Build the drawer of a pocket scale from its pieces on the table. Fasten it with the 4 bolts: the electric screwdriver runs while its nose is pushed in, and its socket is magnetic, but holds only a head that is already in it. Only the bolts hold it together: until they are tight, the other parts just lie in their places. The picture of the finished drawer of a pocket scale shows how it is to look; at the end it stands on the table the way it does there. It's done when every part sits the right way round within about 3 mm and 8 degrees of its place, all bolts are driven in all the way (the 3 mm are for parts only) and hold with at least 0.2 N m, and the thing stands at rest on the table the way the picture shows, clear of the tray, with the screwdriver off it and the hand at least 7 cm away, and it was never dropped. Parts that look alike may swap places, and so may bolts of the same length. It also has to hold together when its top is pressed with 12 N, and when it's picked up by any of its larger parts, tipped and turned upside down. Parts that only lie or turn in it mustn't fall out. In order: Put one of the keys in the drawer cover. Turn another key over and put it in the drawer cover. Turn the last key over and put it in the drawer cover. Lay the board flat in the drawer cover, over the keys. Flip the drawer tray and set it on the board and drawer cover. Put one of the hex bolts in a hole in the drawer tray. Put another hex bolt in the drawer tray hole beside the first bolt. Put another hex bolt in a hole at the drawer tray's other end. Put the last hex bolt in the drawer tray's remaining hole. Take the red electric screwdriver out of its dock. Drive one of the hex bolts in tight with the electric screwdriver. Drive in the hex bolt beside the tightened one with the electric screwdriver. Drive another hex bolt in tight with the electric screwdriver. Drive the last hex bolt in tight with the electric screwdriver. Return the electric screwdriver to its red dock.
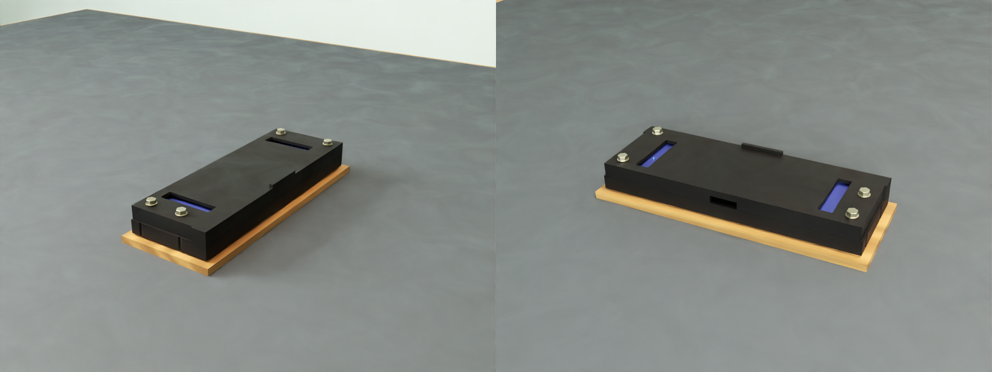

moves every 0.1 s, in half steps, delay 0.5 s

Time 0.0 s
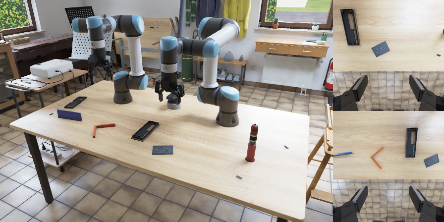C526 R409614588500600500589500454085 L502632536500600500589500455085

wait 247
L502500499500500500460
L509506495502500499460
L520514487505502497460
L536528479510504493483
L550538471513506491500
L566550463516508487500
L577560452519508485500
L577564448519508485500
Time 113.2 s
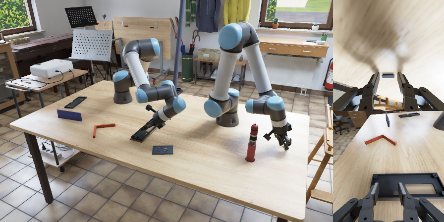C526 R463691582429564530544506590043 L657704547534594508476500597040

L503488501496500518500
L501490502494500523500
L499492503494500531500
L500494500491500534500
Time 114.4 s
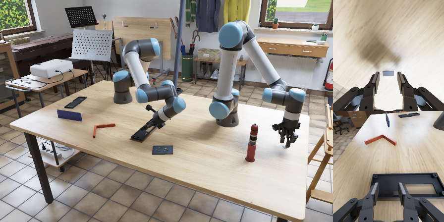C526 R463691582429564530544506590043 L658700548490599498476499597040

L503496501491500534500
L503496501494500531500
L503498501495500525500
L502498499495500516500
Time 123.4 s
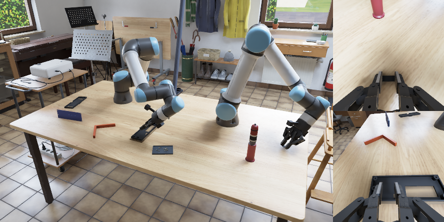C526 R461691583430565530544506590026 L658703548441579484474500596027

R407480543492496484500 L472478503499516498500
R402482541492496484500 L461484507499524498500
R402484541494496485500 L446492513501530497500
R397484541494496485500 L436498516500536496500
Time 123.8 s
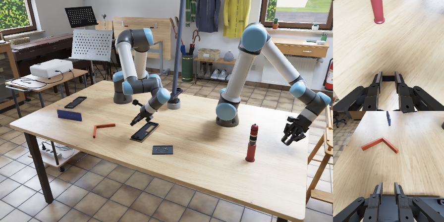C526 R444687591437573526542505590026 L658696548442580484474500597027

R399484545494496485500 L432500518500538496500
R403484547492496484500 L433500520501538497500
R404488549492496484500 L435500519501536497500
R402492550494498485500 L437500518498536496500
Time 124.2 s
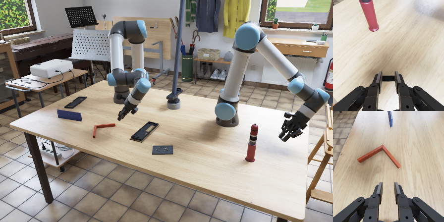C526 R421683601447583519540505591026 L651691549441581492488501599027

R401496548494498485500 L439498517498538496500
R401500544494496485500 L439496517501538497500
R399504540494496485500 L437498518501538497500
R401506539494496485500 L437502518499536498500
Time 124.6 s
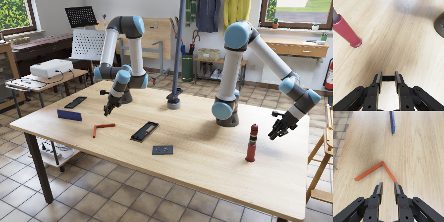C526 R399680611458590513538505592026 L636691553444582508516501599027

R401502544492498486500 L437500518499536498500
R402500545492498486500 L436498516499536498500
R404502544494496485500 L440496514498538496500
R402506541494496485500 L439498512499538498500
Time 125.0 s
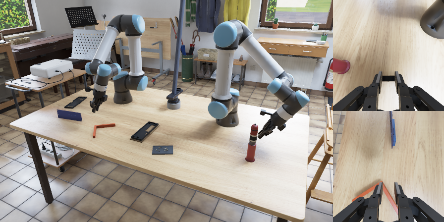C526 R378679621469595508536504593026 L623691557450584523543501590027

R401506544494496485500 L437500513499538498500
R404504544494498485500 L434502512500536500500
R412500540495498487500 L437502513498536501500
R425502533496498488500 L438502515498536501500
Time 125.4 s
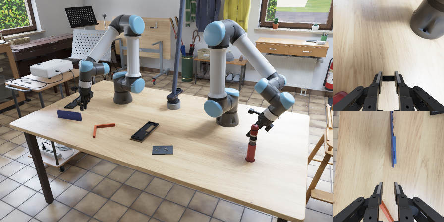C526 R356680631480598502535505594026 L609691561460585535566501575027

R446502522496498493500 L438500515497536499500
R468502512498498496500 L438500515499536498500
R485500506499500498500 L438500515500536500500
L438500515500536500500
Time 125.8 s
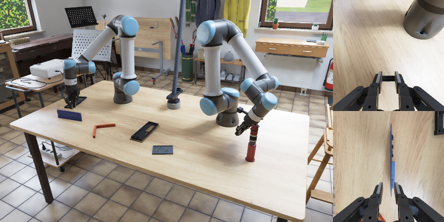C526 R337681639491600498533505594026 L597691563471586543583500556027

L437498513498536501500
L437498513498536501500
L437498513500536500500
L439500512500536500500
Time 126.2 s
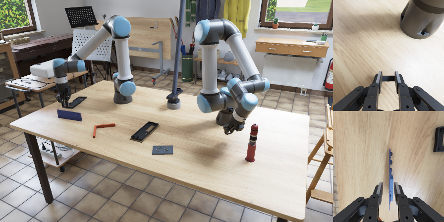C526 R325681644498600495531506595026 L583691566485586548595499530027

L439500512501536502500
L435500514501536502500
L438500515500536500500
L440502514500536500500
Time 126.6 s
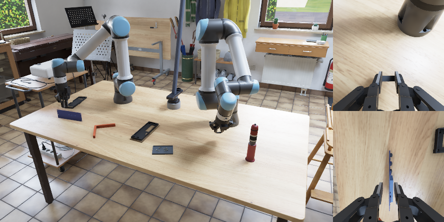C526 R325681644498600495532506595026 L568691570502587550600498499027

L439502512500536500500
L435502514502536499500
L435502514502536499500
L435504514500536500500
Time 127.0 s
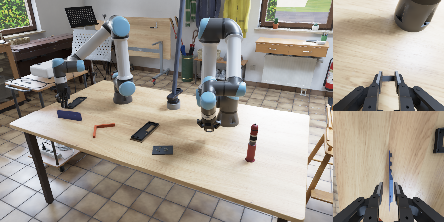C526 R325681644498600495532505595026 L554691573517586548596497471027

L435502514500536500500
L437500513502536499500
L439500512502536499500
L437502513502536499500
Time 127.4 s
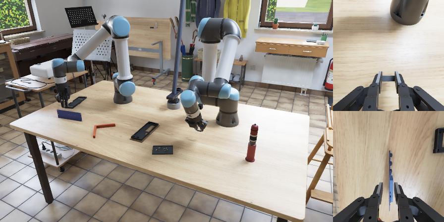C526 R325681644498600495532505595026 L540691576531586541583496445027

L439502512502536499500
L438502510500536500500
L436500511500536500500
L435496514501538497500
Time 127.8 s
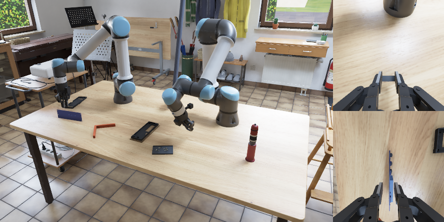C526 R325681644498600495532505595026 L526692579542585531565495424027

L439496512501536497500
L439498512501536497500
L434500512501536497500
L432500513499538498500
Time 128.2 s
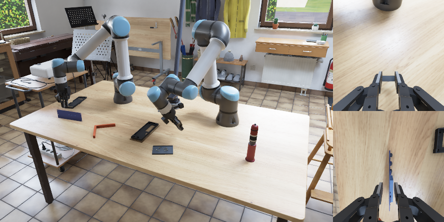C526 R325681644498600495532506595026 L512692582550584518541495409027

L434500512499538498500
L434500512501536497500
L432502513500536496500
L432504513498536496500
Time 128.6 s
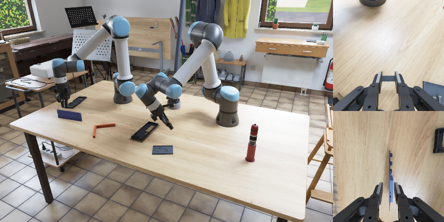C526 R325681644498600495532506595026 L500691584555583506518495402027

L437506513498536496500
L443508512499532498500
L455512508499526498500
L468514503499518498500
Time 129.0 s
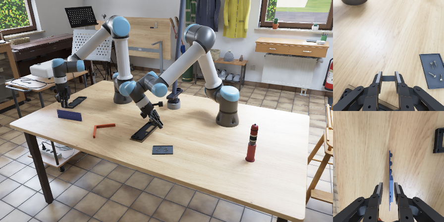C526 R325681644498600495532506595026 L484691588557582489486496401027

L483514502500510500500
L491510500500504500500
L497506499
hold
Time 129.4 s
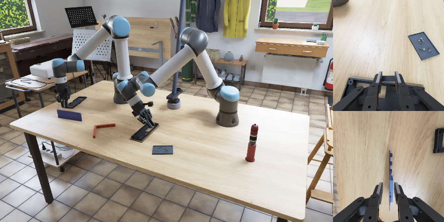C526 R325681644498600495532506595026 L472692590554580475464496407027

hold
hold
hold
hold
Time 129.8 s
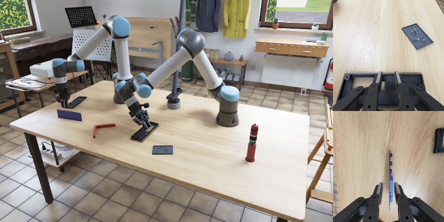C526 R325681644498600495532506595026 L467695591553579470456496410027

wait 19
L500502500
L503506501
L503510501
L502512499
L500512500
L500514500
L498512501
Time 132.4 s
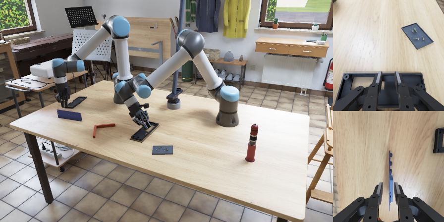C526 R325681644498600495532506595026 L467695591553579470456496410027

L498510501
L498508501
L501506502
hold
